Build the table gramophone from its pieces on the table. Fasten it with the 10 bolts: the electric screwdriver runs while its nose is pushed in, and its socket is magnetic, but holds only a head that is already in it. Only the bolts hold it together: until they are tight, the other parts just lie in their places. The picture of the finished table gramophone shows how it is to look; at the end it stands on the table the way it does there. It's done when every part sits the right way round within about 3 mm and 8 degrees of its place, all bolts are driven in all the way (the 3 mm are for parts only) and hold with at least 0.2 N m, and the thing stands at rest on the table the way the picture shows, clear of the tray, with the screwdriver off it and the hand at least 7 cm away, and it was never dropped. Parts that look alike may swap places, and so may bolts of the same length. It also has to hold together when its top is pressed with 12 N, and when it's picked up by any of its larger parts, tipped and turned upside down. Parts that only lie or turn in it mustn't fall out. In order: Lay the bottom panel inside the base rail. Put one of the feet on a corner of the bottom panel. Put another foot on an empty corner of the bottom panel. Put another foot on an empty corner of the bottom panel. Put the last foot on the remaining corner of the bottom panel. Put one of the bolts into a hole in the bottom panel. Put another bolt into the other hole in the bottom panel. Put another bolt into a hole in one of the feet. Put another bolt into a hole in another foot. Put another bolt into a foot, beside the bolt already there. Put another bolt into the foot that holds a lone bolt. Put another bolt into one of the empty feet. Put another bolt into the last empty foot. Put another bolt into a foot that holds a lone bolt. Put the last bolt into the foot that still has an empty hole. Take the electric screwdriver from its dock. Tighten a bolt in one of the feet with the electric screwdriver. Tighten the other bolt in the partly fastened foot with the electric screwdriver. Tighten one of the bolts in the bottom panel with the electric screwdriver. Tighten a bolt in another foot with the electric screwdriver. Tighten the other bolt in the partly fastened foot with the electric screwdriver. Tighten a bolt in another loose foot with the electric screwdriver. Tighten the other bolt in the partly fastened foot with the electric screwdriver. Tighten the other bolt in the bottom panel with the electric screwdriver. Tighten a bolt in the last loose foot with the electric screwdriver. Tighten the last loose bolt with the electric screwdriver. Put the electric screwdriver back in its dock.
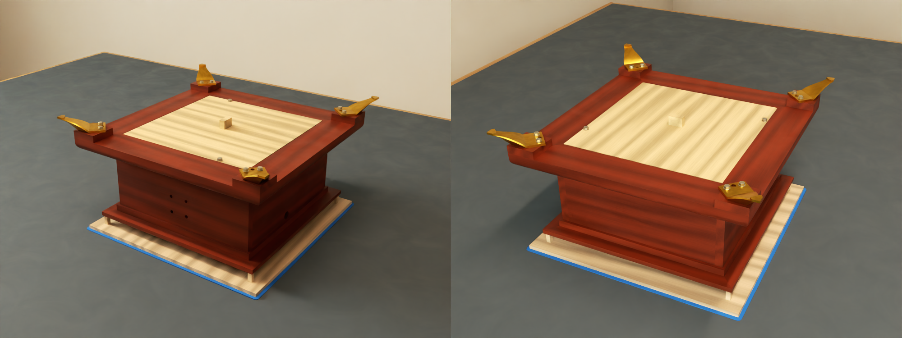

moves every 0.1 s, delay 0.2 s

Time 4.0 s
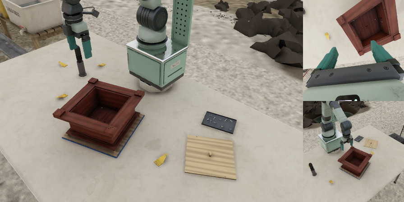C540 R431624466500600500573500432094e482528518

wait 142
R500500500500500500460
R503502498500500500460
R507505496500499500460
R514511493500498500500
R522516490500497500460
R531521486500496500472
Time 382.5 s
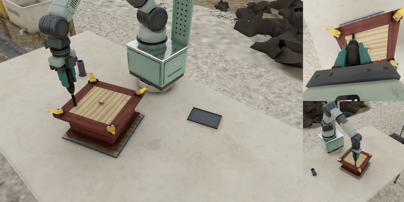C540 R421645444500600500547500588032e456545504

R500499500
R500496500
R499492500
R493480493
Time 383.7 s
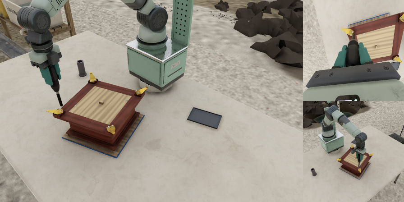C540 R410636433500600500547500588032e451552498

hold
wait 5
R499501501
R498504502
R496507503
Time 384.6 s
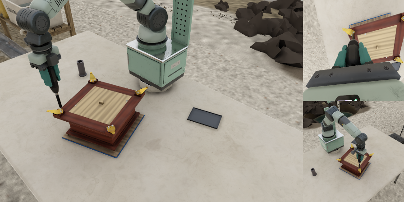C540 R410636433500600500547500588032e451552499

R496508503
R498508502
R499507500
R500508500
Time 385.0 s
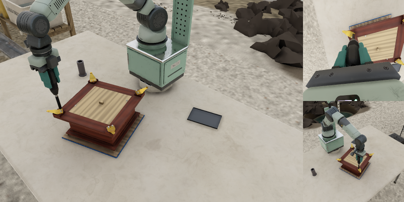C540 R409639434500600500547500588032e450553499

hold
hold
hold
hold
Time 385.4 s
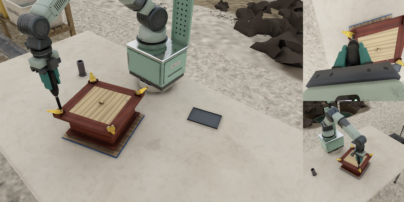C540 R409641434500600500547500588032e450553498

R501505500
hold
R500505500
hold
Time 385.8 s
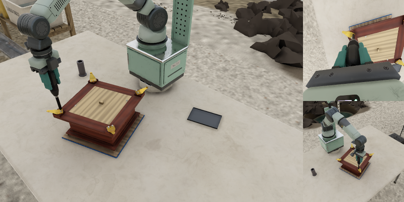C540 R409641434500600500547500588032e450553498

R500505500
hold
hold
R500505500
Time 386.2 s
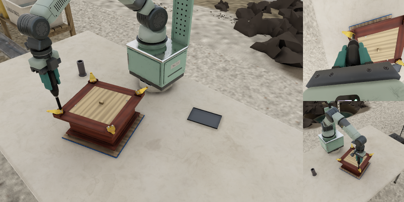C540 R409641434500600500547500588032e449553498

hold
R500505500
hold
R501505500
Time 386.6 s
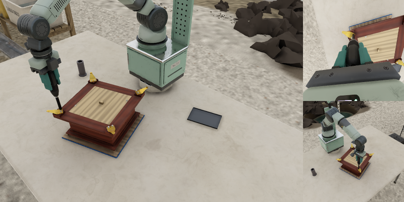C540 R409641434500600500547500588032e449554498

hold
R500505500
hold
hold
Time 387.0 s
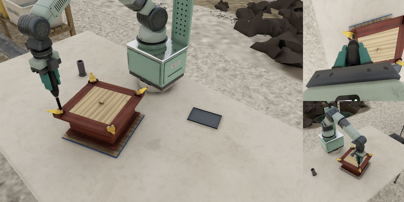C540 R409641434500600500547500588032e449554498

R501505500
hold
hold
R500505500
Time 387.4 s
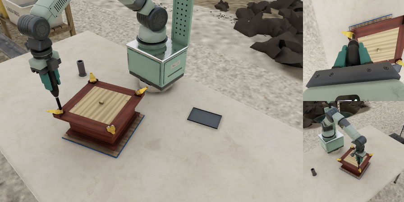C540 R409642434500600500547500588032e449554498

hold
R500506500
hold
hold
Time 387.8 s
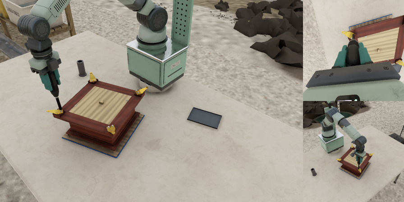C540 R409642434500600500547500588032e449554498

R501505500
hold
hold
R500505500
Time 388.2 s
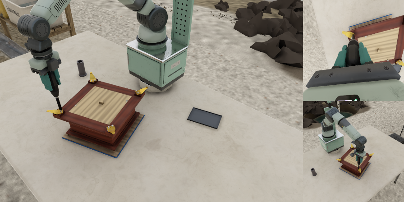C540 R409642434500600500547500588032e449554498

hold
hold
hold
R500505500
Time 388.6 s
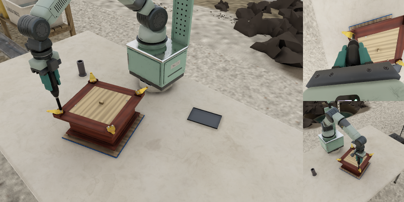C540 R409642434500600500547500588032e449554498

hold
hold
R501505500
hold
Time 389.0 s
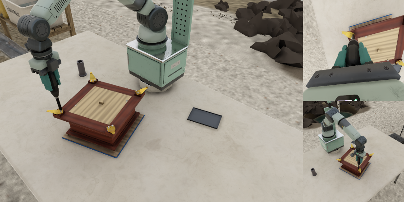C540 R409642434500600500547500588032e449554498

hold
R500506500
hold
R500505500
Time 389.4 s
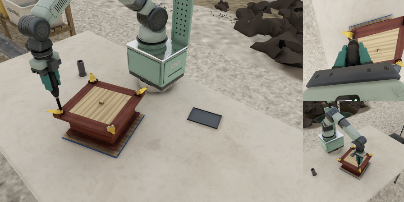C540 R409642434500600500547500588032e449554498

hold
hold
hold
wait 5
R501503500
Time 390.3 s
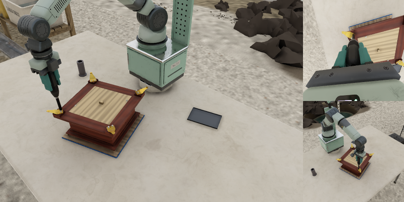C540 R409642434500600500547500588032e449554498

R501501500
R501499500
R500498500
R502494497
R505488494
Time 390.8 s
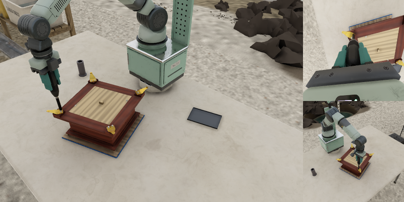C540 R409641434500600500547500588032e450553498

R509485489
R509488488
R507493491
hold
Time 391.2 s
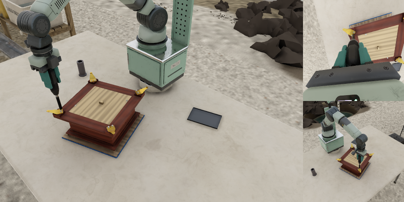C540 R411637431500600500547500588032e451553497

hold
hold
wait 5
R498501500
R495505501
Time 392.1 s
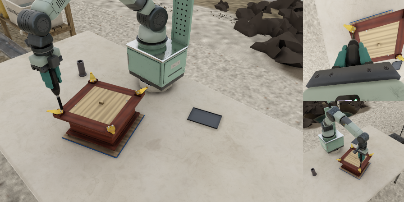C540 R412636429500600500547500588032e452553496

R493508503
R495508502
R497508501
R499508500
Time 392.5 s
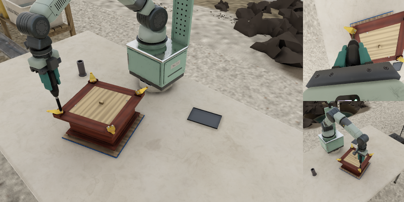C540 R410639430500600500547500588032e450554496

R500508501
R500505500
hold
R500505500
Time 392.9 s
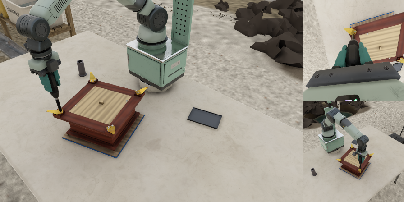C540 R410640430500600500547500588031e450555496

hold
hold
R500505500
hold
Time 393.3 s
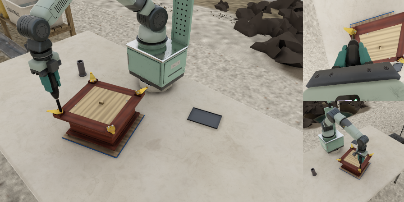C540 R410641430500600500547500588031e450555496

hold
R500505500
hold
hold
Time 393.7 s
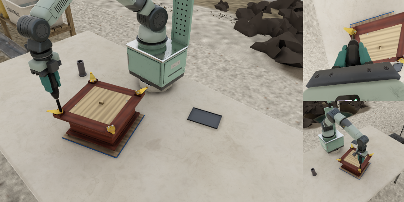C540 R410641430500600500547500588031e450555496

R500505500
hold
R500505500
hold
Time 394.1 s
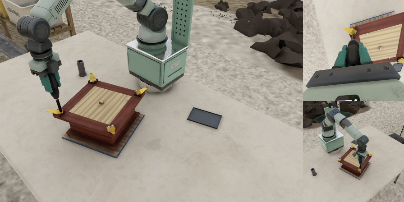C540 R410641430500600500547500588031e450555496

R500505500
R500506500
hold
hold
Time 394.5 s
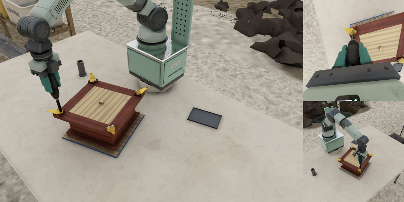C540 R410641430500600500547500588031e450555496

R500505500
hold
hold
R500505500
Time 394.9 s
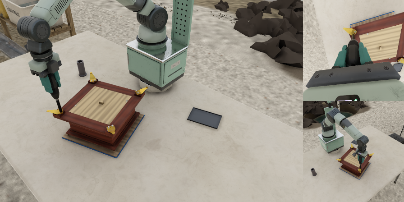C540 R410641430500600500547500588031e450555496

R500506500
hold
R500505500
hold
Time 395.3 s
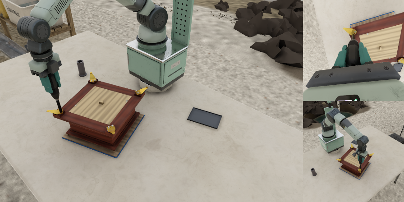C540 R410642430500600500547500588031e450555495

R500505500
hold
R500506500
hold
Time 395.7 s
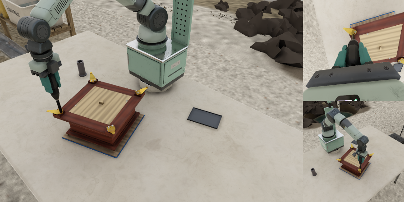C540 R410642430500600500547500588031e450555495

R500505500
hold
R500505500
hold
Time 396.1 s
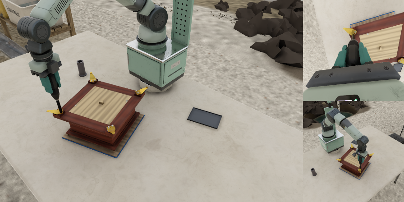C540 R410642430500600500547500588031e450555495

R500506500
hold
R500505500
hold
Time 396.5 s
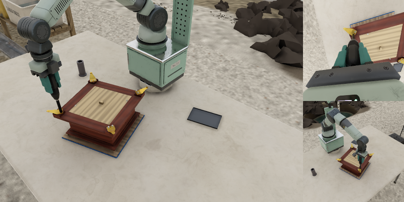C540 R410642430500600500547500588031e450555495

R500505500
hold
R500506500
hold
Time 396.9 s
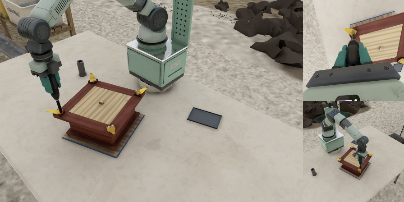C540 R410642430500600500546500589031e450555495

hold
R500505500
hold
hold
hold
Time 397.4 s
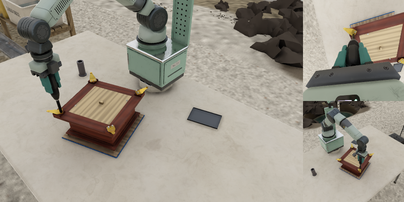C540 R410642430500600500547500588031e450555495

hold
hold
hold
hold
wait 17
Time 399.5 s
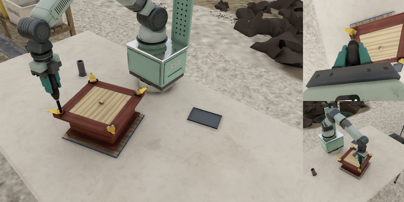C540 R410642430500600500547500588031e450555495

hold
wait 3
R500504500
R500501500
R500500500
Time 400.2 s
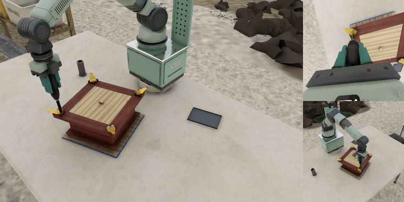C540 R410642430500600500547500588031e450555495

R500500500
R500496500
R502491499
R515484493
